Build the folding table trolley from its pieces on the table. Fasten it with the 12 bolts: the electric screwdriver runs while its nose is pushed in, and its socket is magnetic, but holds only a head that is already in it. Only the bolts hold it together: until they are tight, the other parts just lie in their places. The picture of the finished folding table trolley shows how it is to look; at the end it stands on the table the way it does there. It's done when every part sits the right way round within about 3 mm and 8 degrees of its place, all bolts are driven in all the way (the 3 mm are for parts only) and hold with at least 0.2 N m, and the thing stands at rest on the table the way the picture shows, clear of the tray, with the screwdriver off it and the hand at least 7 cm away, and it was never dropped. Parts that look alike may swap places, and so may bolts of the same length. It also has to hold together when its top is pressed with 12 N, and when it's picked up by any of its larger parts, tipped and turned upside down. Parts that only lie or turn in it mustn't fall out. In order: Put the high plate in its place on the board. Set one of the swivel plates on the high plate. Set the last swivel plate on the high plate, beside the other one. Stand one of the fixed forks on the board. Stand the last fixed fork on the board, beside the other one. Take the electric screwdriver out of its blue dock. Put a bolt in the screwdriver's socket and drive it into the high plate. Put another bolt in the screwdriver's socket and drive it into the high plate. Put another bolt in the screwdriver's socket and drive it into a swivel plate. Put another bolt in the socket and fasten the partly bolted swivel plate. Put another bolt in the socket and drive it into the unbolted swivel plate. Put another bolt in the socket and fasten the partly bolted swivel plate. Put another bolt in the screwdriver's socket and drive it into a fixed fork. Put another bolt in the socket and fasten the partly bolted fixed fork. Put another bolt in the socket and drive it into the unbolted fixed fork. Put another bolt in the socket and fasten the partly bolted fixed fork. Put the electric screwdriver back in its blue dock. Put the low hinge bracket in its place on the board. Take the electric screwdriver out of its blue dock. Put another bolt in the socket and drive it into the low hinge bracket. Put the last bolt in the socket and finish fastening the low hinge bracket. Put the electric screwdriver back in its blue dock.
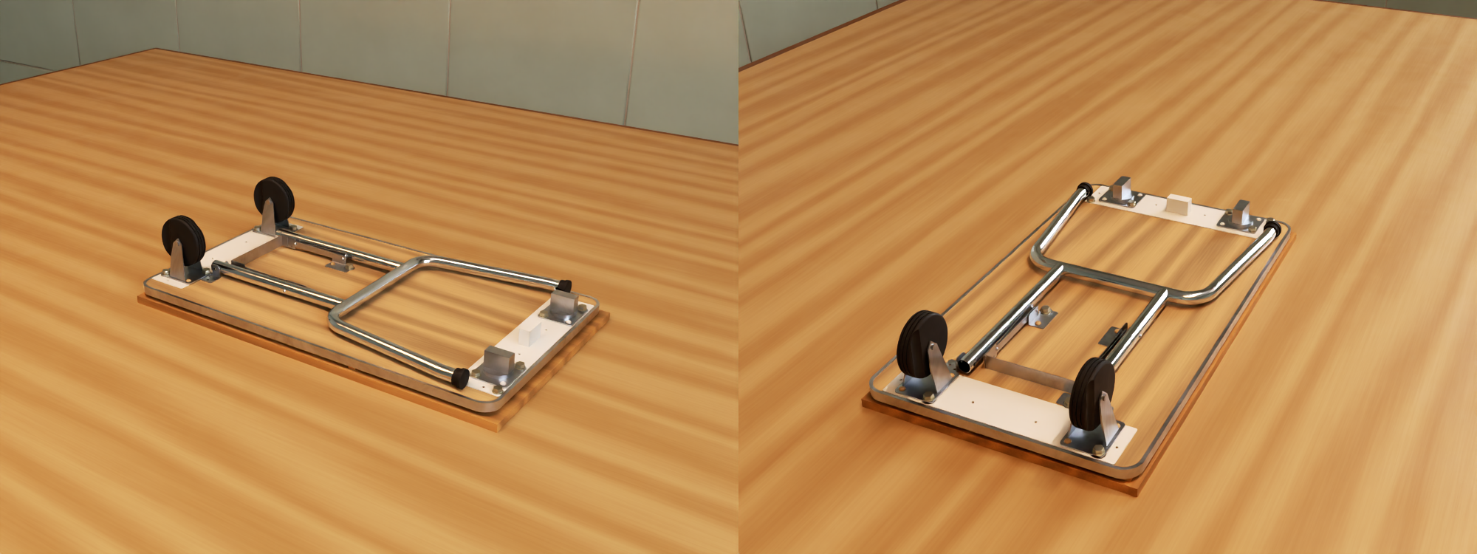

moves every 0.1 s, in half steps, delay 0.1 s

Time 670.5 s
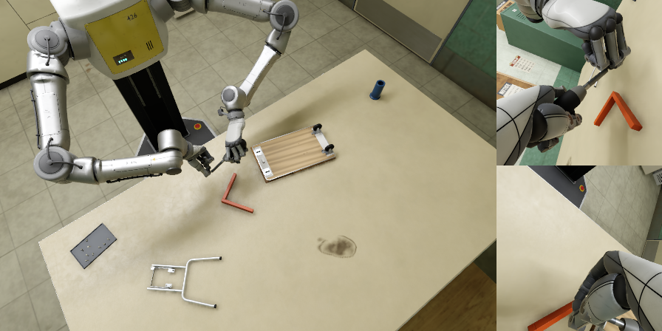C561 R448759386553571455499554584000t519545623i519557623m507547574r489545566e346694362 L481754398540581457534530589000t525419621i525417601m506445588r488458579e521680501

R492502497i500498499
R494502498t500502499
hold
L496496502
hold
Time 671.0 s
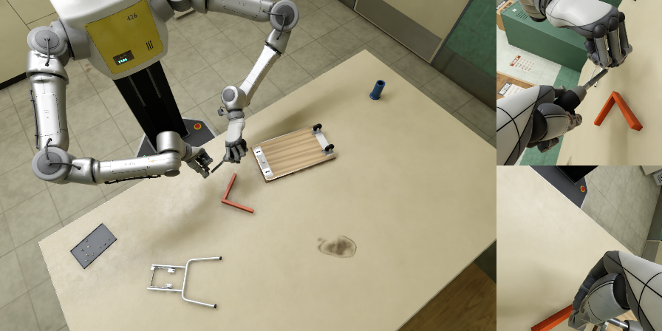C561 R447760385553571455499554584000t519546622i520556623m507547574r489545566e345694361 L481754398541581457534530589000t525419621i525417601m506445588r488458579e521680501

hold
L499496502
hold
hold
hold
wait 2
